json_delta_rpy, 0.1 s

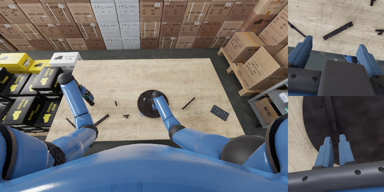R 497 -104 78, 0 0 -100, 100 -2 0, 17. L 485 417 295, 1 0 -100, 0 -100 0, 94. Base. Camera 97 -1 994, 50 -1 -87, -2 -100 0

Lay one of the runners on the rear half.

{"right": {"position": {"x": 0.4, "y": 0.3, "z": 5.6}, "grip": 0.60}}
